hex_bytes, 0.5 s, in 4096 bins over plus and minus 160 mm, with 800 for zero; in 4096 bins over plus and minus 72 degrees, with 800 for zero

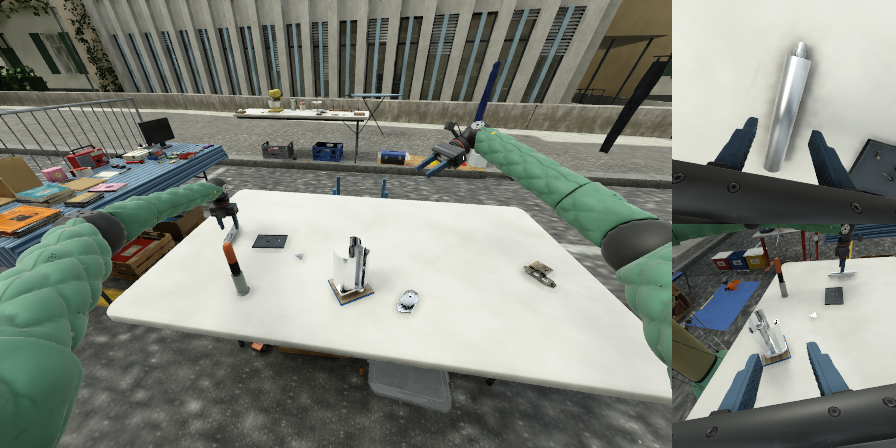R 305 285 741, -83 50 -25, -29 0 96, 51. L -516 625 889, -1 100 2, 100 1 5, 58. Base. Camera 680, 0 57 82, 100 0 0

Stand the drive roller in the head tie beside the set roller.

8057FB8008008008008937F57D89B17F67E77FB7D77FF801801
